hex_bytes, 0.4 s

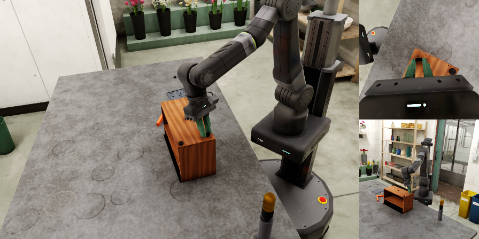R 40 670 836, 17 97 -19, -72 0 -69, 18. Base. Camera 867, -5 59 81, 100 8 0

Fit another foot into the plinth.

8087FF7BA800800800FFF800800800
